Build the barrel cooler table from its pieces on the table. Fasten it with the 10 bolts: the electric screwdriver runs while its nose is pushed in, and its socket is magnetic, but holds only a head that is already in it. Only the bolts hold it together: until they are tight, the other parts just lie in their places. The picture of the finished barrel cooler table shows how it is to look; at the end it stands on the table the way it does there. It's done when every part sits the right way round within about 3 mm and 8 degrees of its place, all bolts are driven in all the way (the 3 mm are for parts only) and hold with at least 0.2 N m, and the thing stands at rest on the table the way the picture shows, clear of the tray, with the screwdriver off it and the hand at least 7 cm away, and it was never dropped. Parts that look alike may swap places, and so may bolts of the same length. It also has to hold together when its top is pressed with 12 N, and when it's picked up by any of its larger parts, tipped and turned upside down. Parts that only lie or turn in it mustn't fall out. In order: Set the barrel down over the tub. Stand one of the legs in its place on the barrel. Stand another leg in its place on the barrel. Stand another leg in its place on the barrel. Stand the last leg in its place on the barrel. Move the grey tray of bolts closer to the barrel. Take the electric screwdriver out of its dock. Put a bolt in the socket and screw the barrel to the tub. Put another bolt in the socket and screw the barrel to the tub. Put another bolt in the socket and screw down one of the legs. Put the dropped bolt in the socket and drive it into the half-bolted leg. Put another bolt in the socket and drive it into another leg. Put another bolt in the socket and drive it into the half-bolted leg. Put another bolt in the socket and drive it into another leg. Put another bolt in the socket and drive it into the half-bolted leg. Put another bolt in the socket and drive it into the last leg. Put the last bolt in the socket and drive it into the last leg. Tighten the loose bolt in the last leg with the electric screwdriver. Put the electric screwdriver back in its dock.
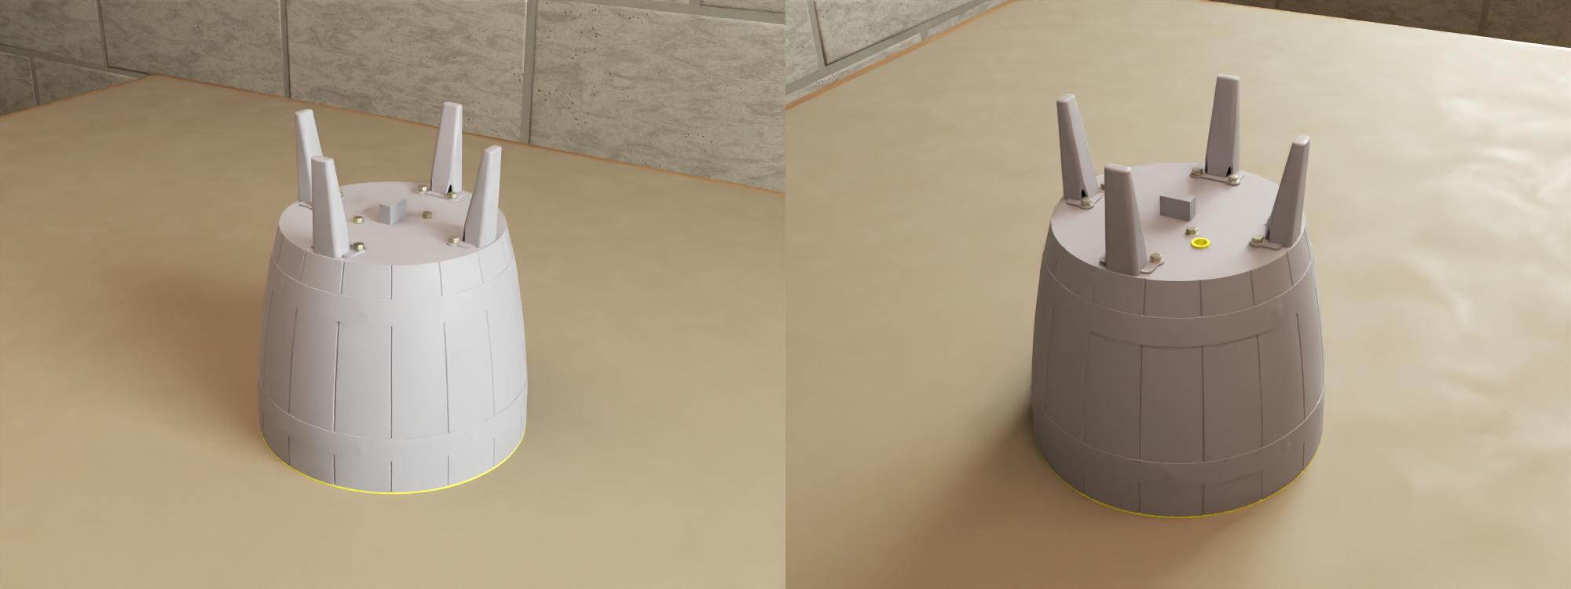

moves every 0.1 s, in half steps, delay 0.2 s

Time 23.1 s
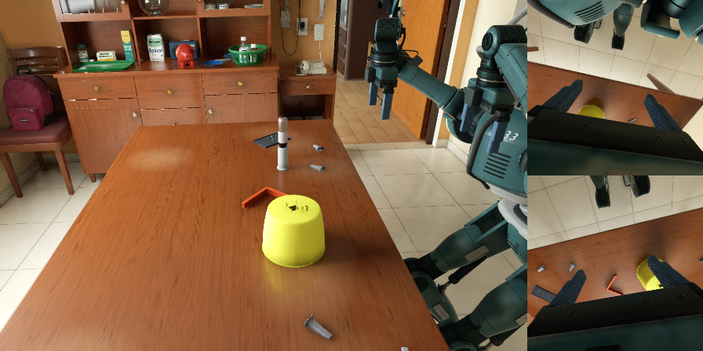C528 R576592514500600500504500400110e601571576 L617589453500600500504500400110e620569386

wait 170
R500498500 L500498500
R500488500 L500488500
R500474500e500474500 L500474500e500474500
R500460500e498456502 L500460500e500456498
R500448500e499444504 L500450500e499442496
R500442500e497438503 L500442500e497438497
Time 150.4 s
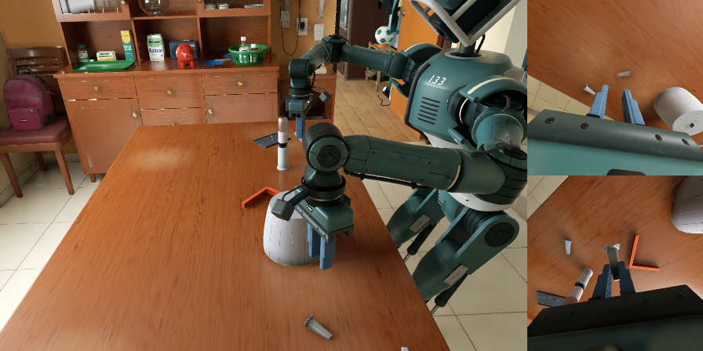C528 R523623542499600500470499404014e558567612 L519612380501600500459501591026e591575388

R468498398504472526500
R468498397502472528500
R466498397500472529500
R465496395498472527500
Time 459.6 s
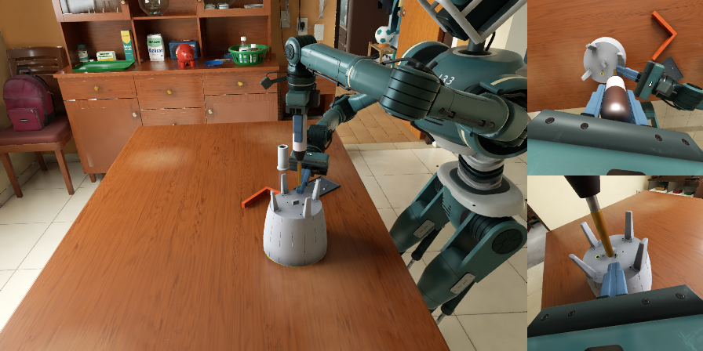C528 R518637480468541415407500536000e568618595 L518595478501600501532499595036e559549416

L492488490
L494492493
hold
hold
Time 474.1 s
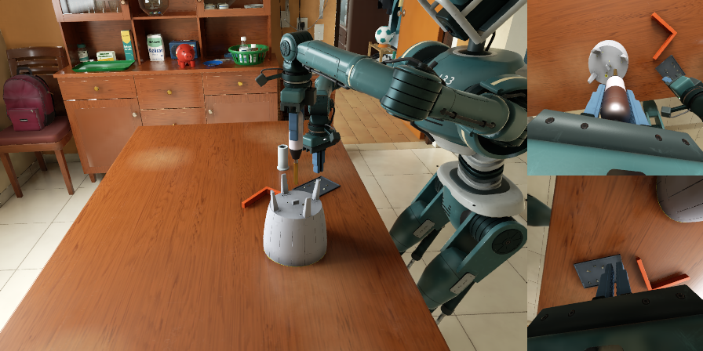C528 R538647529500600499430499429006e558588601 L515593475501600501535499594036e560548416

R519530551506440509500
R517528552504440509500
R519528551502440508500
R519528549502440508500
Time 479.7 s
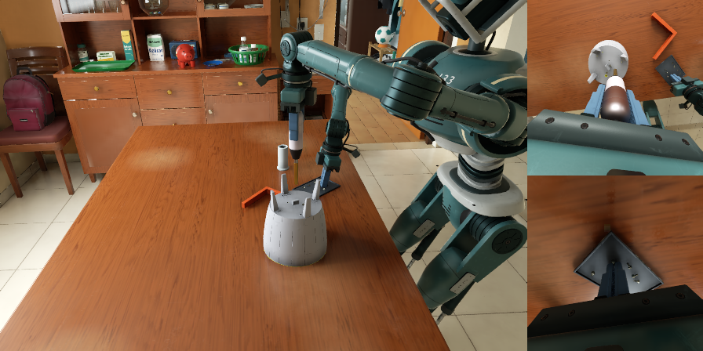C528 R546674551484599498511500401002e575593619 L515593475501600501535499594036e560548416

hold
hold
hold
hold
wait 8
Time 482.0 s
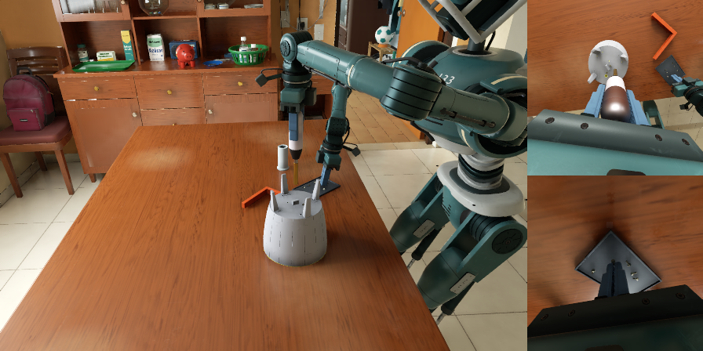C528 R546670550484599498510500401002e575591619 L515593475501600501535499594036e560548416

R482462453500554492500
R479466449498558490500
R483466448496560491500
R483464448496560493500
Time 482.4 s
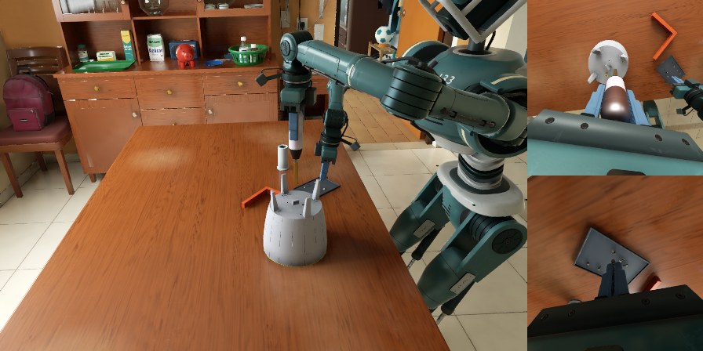C528 R544662544488599502485500401002e568590613 L515593475501600501535499594036e560548416

R482464447496558493500
R480464445494558491500
R480464447490558490500
R485468448481554488500
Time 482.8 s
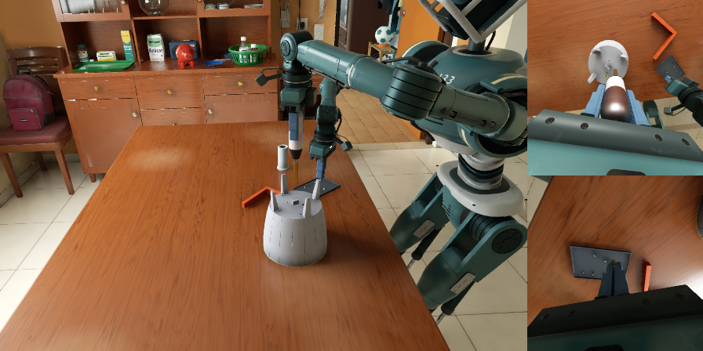C528 R540655532496600503445500417002e560590603 L515593475501600501535499594036e560548416

R489472449472550484500
R490476453465546481500
R488474453461542480500
R488474453459540482500
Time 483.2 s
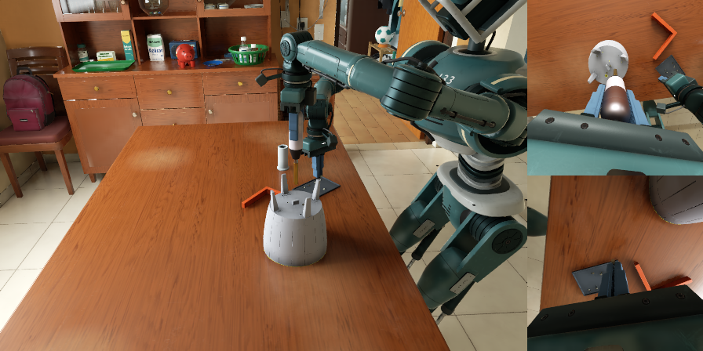C528 R537648521505599490416498445002e557592598 L515593475501600501535499594036e560548416

R486472452458540485500
R484470452455538489500
R482470455454538494500
R482470455454540496500
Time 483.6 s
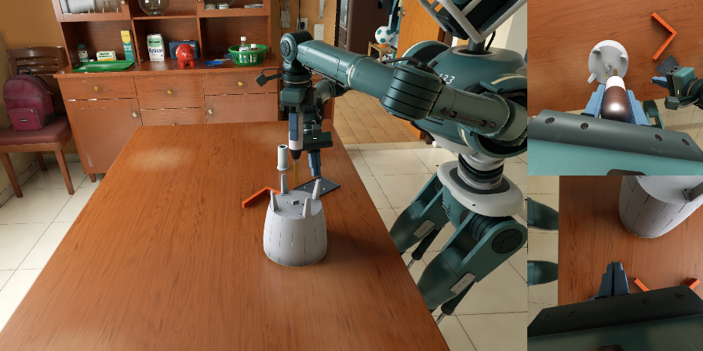C528 R533641510509589456403499477002e562598602 L515593475501600501535499594036e560548416

R480468455454540498500e525524523
R479466458455540501500
R477468458456540505500
R474470454457538507500
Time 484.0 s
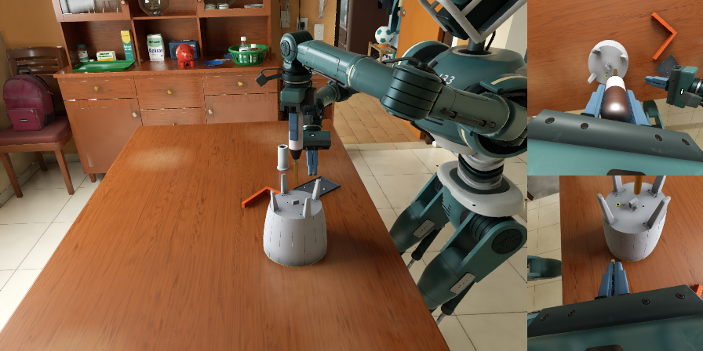C528 R530635502497572431400498503002e566602606 L515593475501600501535499594036e560548416

R473478453461534508500
R475492450473524506500
R479506449484512503500
R481516451
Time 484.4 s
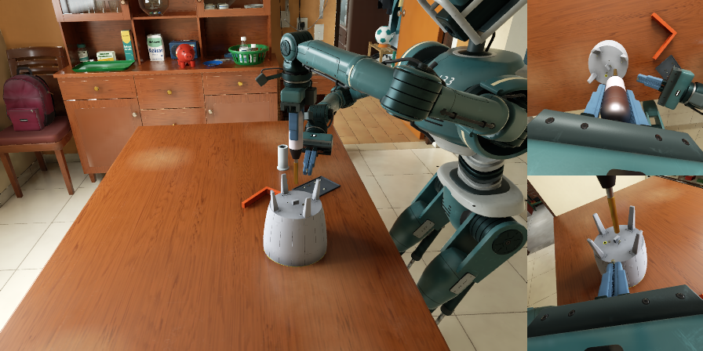C528 R524630492473548417405499530002e570610606 L515593475501600501535499594036e560549416

R483518459
R487520470
R491520479
R497518488
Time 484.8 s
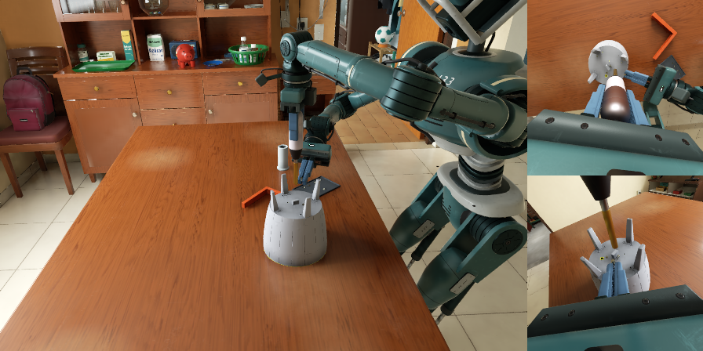C528 R520632482468542415406500535002e568616597 L515593475501600501535499594036e560549416

R499514496
R500506500500502500500
hold
hold
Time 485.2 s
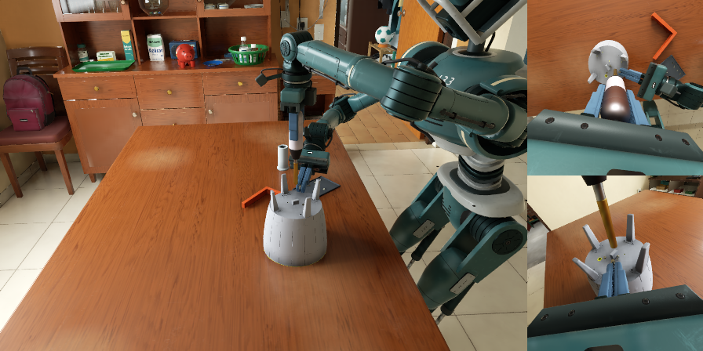C528 R518636479468542415406500535002e568618594 L515593475501600501535499594036e560549416

R500500500
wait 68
L502498502
L506500507
L511502512
L514502517
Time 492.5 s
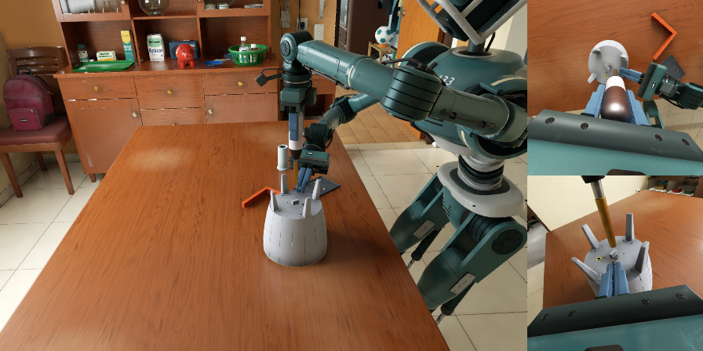C528 R518636479467542415407500536002e568619594 L515593475501600501535499594036e560549416

L512504516
L506504511
L501504504
hold
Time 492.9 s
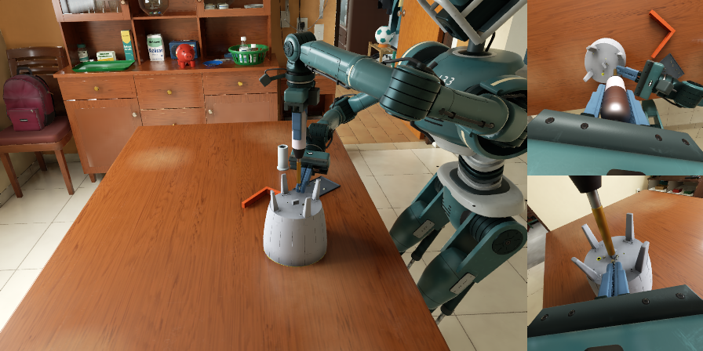C528 R518636479467542415407500536002e568619594 L518594478501600501535499594036e560549416

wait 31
L502498500
L502502500
L502506500
L502508500
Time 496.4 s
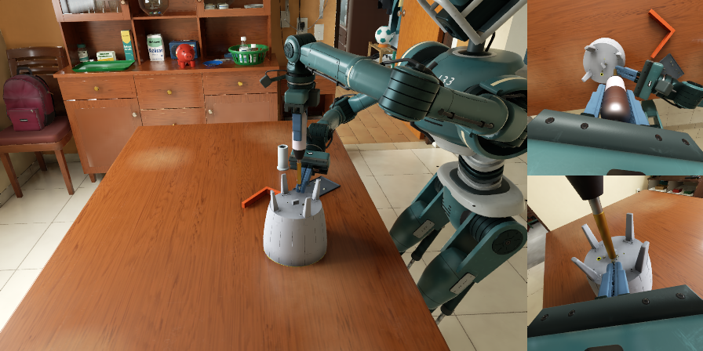C528 R518636479467542415407500536002e568619594 L518595479501600501535499594036e559549417

L502506500
L500504500
L500502500
hold
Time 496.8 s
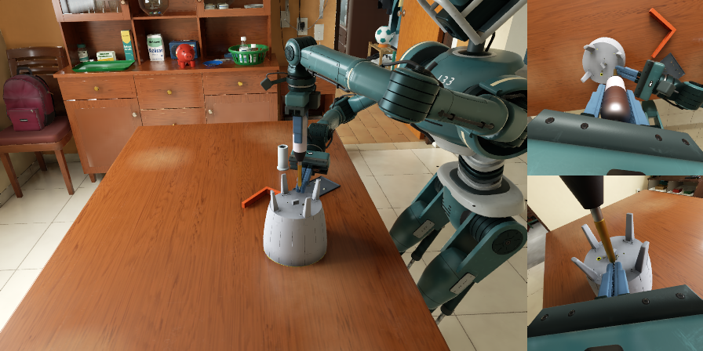C528 R518636479467542415407500536002e568619594 L518597479501600501535499594036e559550416

hold
hold
hold
hold
hold
hold
hold
R500498500
hold
hold
L500500500
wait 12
L502502500
L502504500500496500500
L500504500500476500500e502492502
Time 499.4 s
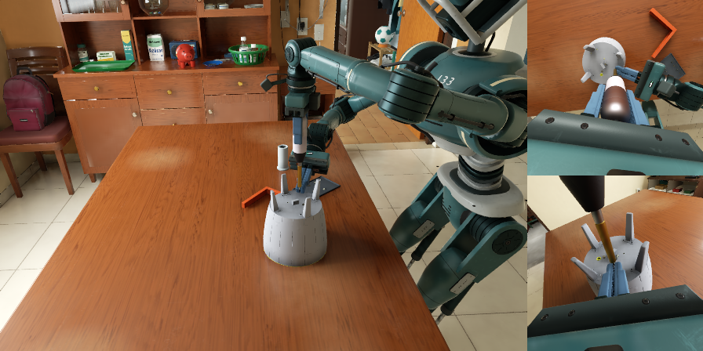C528 R518636479467542415407500536002e568619594 L518597479501600501535499594036e559550416

L500502500498454500500
L500500502498442500500
L502502502498442500500
L500502500500442500500
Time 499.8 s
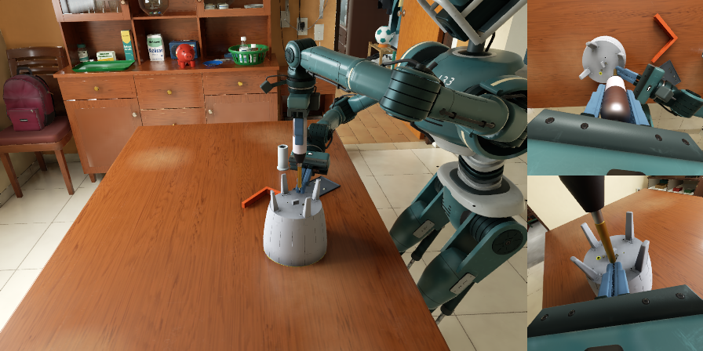C528 R518636479467543416407500536002e568619594 L518597479501600501519499598036e560549416

L500500500500440500500
L500500500500440500500
L500502502498440500500
L500502502498440500500
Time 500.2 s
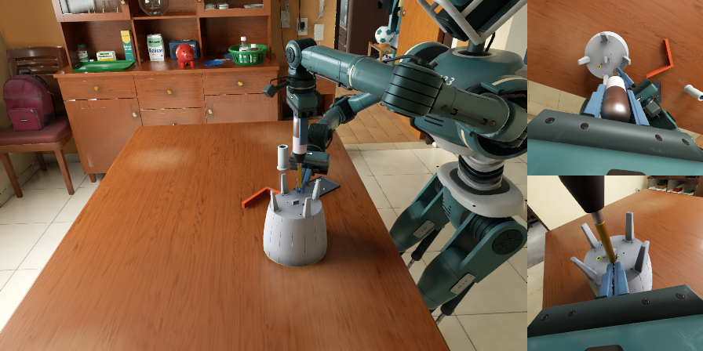C528 R518636479467543416407500536002e568619594 L518597479501600501476499597036e560547416

L500502502500440500500
L500500500500440500500
L500500500500444500500
L500500500500464500500e503488503
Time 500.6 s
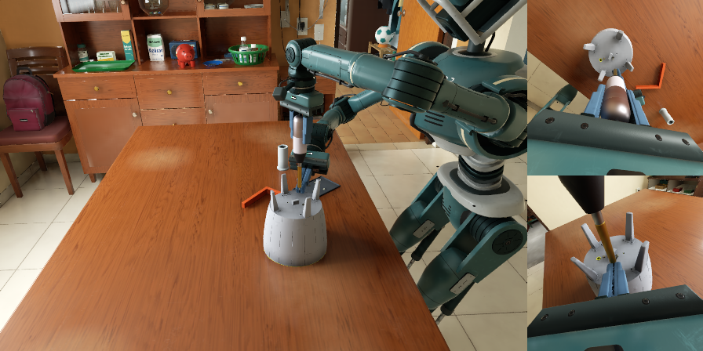C528 R518636479467542416407500536001e568619594 L518598479500600500437500578036e561545417

hold
hold
hold
hold
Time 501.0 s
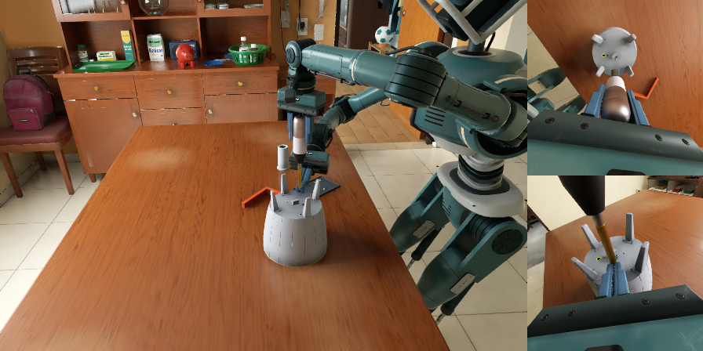C528 R518636479467542415407500536002e568618594 L518598479500600501419500558036e561543417

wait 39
R500500500500500500514
R500500500500500500511
hold
hold
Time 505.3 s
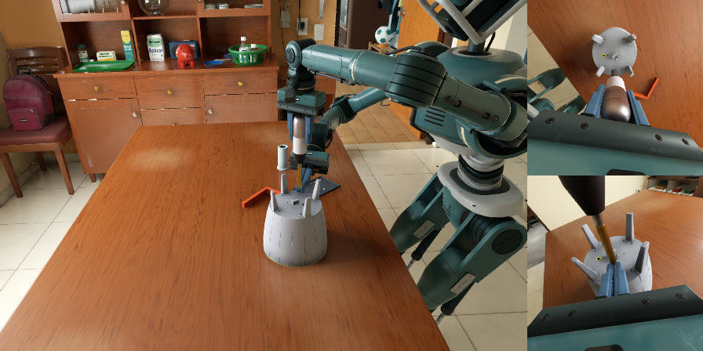C528 R518636479467542415407500536003e568618594 L518598479500600501419500558036e561543417

hold
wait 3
R502498502 L500496500
R504492507 L500494500
R508486519 L502490500500506500500
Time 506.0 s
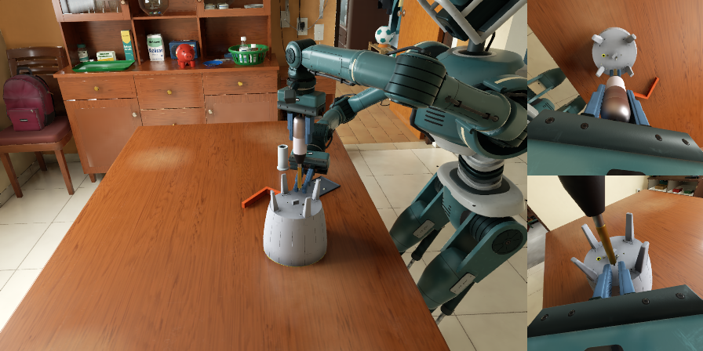C528 R518636479467542415407500536013e568618594 L518598479500600501419500558036e561543417

R512482536 L502490500500518500500
R517478550500498500496 L502492500500534500500
R522470563502498500500 L500494500500548500500
R523474567510492498500 L500496500500556500500
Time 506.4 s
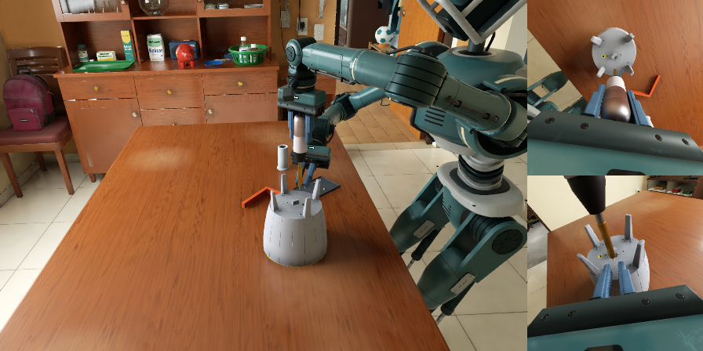C528 R520633485467542415407500536013e569617598 L518597479501600501424500565036e562543417

R519498568527478494500 L500498500500560500500
R514522566539468492500 L500498500500556500500
R513534563545464490500 L495498495500540500500
R513538559547462492500 L490498492502530500500
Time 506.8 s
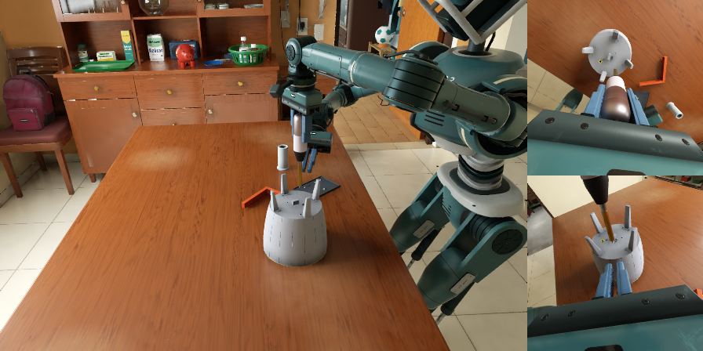C528 R525630499477554419404498526008e572608609 L518596479501600500457500590036e561545417

R510538557548462496500 L484498485502538500500
R506538556549462498500 L479498480500550500500
R506538558547462502500 L477496476500556502500
R505536560546462506500 L478498476500556502500
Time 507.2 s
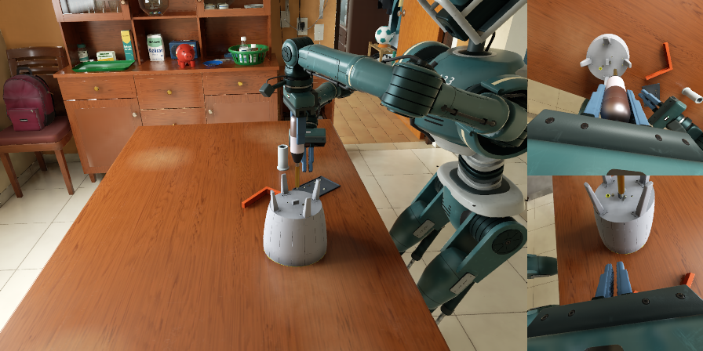C528 R527639513502581442400499495008e566598608 L515596476501600500489500599036e560548416

R505536562547464510500 L481498478500554500500
R501534561548464512500 L482502483500546500500
R499534562546464515500e483474485 L488512490500532500500
R497532560543464519500 L492520493500520500500
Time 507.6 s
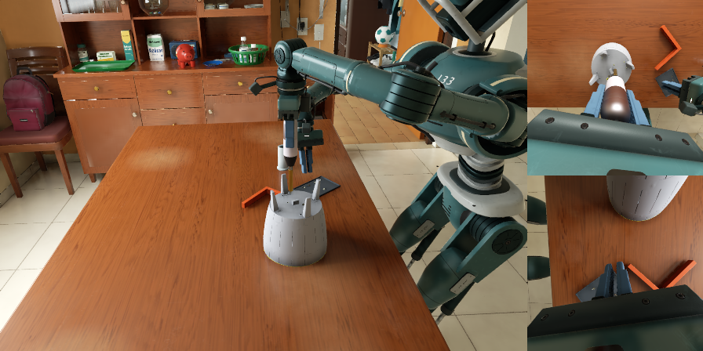C528 R528647525508596474405499468008e562593605 L511597471501600500527500596036e559550415

R497532560542462524500 L497518497
R497530560542462524500 L500514498
R494528559538464527500 L502510500
R491528555535464529500 L502506502
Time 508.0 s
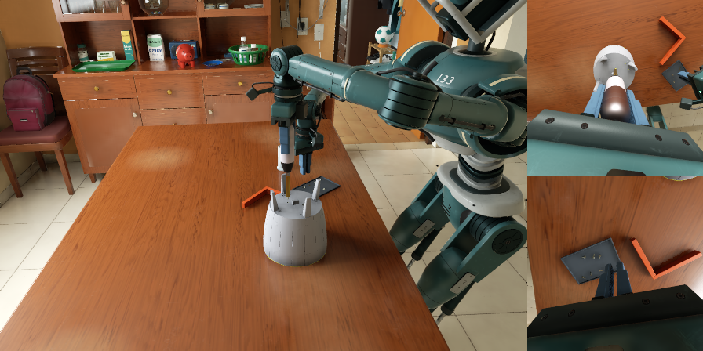C528 R528653537497600501416499446008e560590604 L510600470501600500535500594036e559552415

R492528551533466530500 L500502502
R494532540526472525500 L500500500
R497540523516484515500
R500540508508494507500
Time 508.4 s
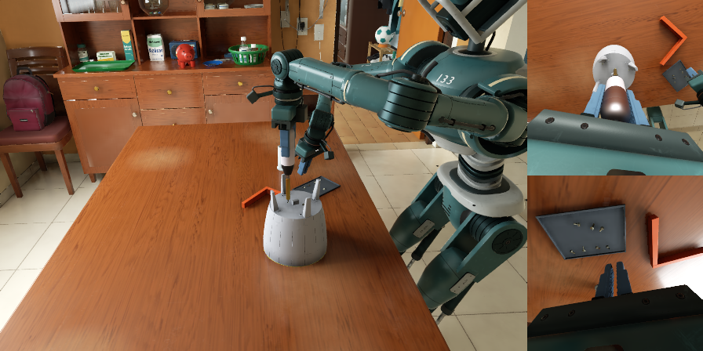C528 R526660549472593524434499425008e562590605 L510602470501600500535500594036e559553414

R502530502
R502518502
hold
hold
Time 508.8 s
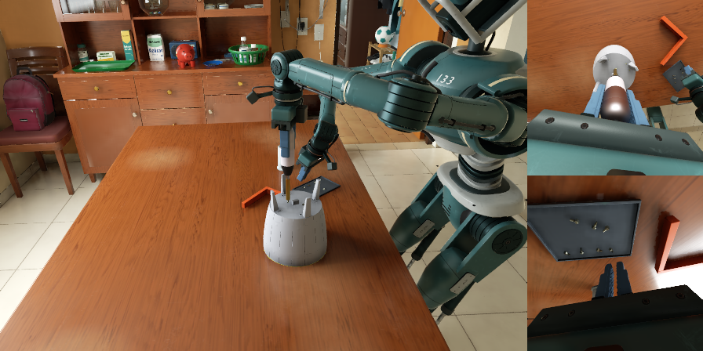C528 R526666550469591526436500424008e562593604 L510602470501600500535500594036e559553414

hold
hold
hold
hold
hold
hold
R500500500
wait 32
L500498502
L501498504
hold
hold
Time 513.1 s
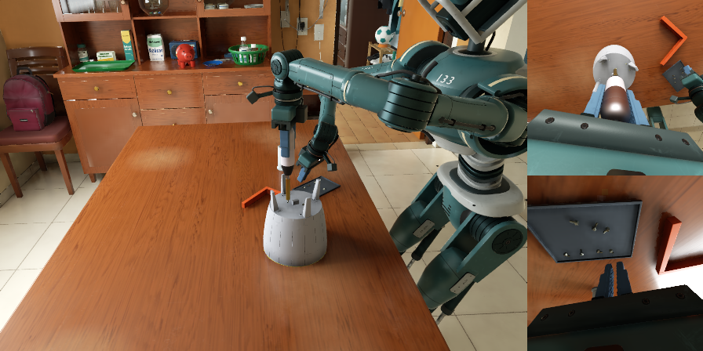C528 R526667550469591526435500424008e562593604 L510602470501600500535500594036e559553414

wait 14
L500500502
L502502500
L502504500
hold
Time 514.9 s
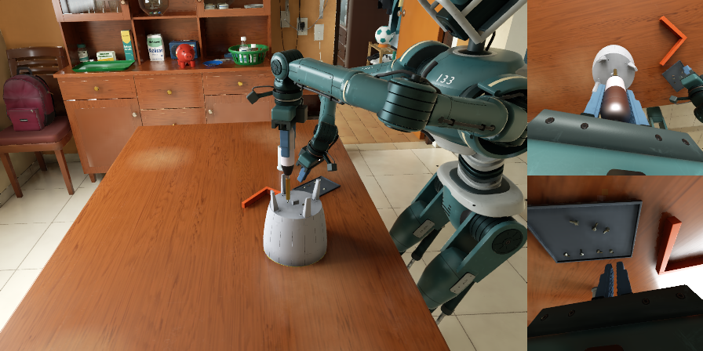C528 R526667550469591526435500424008e562593604 L510603471501600500535500594036e559553414

L500502500
L500504500
hold
hold
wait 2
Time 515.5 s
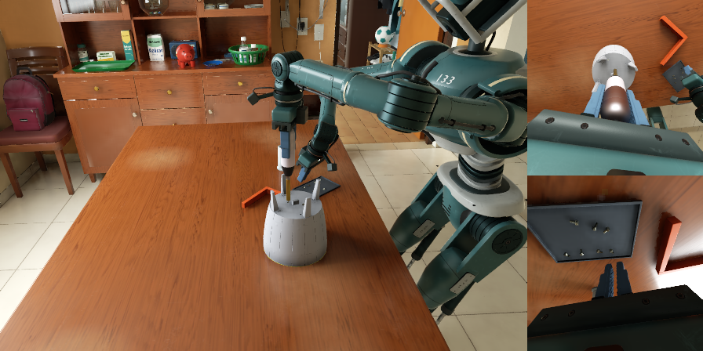C528 R526667550469591526435500424008e562593604 L510603471501600500535500594036e559554414

hold
hold
hold
hold
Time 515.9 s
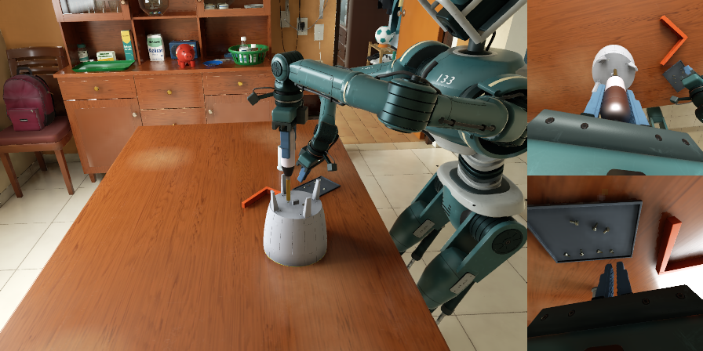C528 R526667550469591526435500424008e562593604 L510603471501600500535500594036e559554414

hold
hold
hold
hold
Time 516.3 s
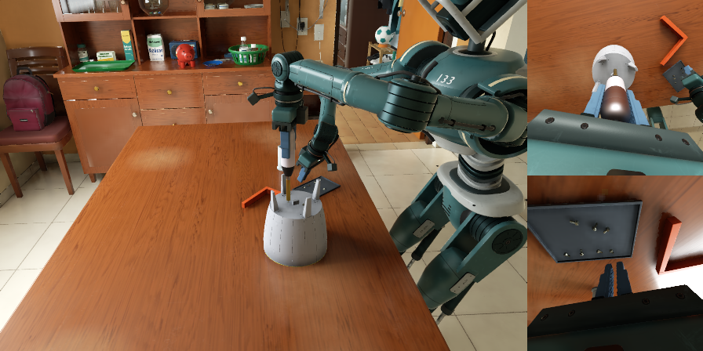C528 R526667550469591526435500424008e562593604 L510603471501600500535500594036e559554414

L500500500
L500494500
L500490500
hold
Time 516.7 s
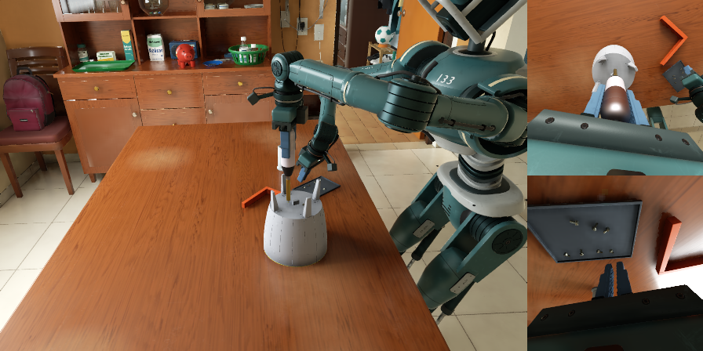C528 R526667550469591526435500424008e562593604 L510603471501600500535500594036e559554414

L500492500
hold
hold
hold
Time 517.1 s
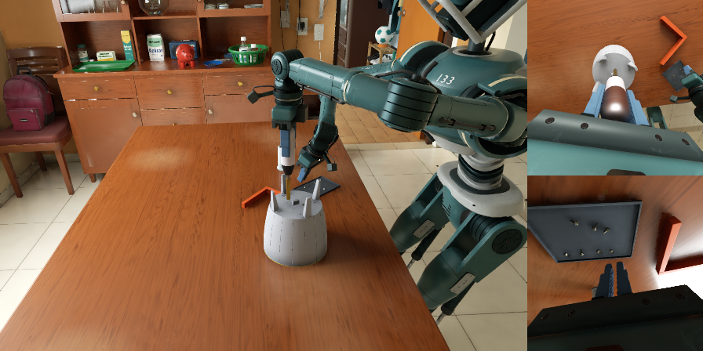C528 R526667550469591526435500424008e562593604 L510602471501600500535500594036e559553414

L500498500
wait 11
L500500500
L500502500
L500504500
hold
L502502500
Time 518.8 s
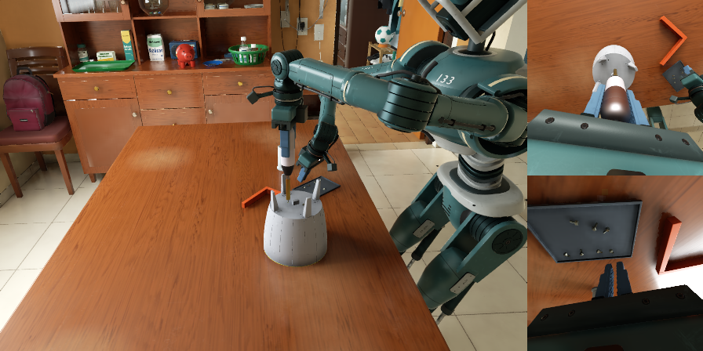C528 R526667550469591526435500424008e562593604 L510602471501600500535500594036e559554414

L502502500
hold
hold
hold
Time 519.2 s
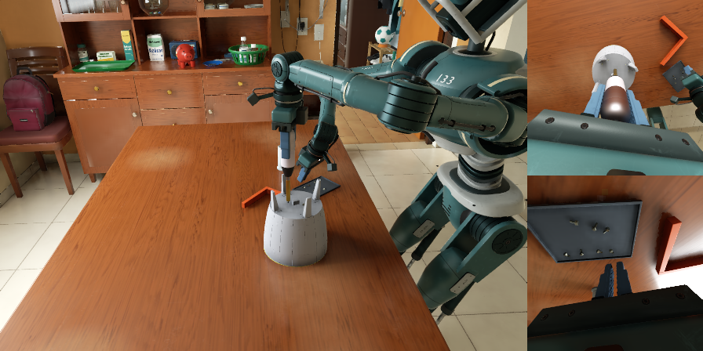C528 R526667550469591526435500424008e562593604 L510603471501600500535500594036e559554414

hold
hold
hold
hold
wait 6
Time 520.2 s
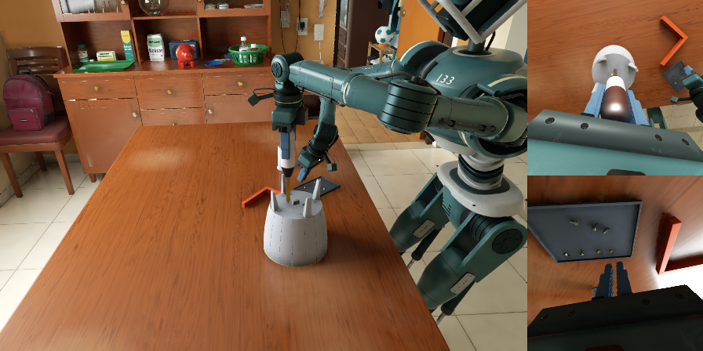C528 R526667550469591526435500424008e562593604 L510603471501600500535500594036e559554414

L500500500
hold
L502504500
L502504500
L502508500
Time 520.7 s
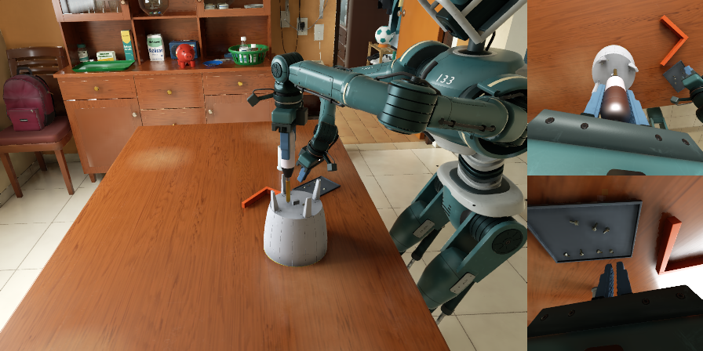C528 R526667550469591526435500424008e562593604 L510604471501600500535500594036e559554414

L500512500
L500514500
hold
hold
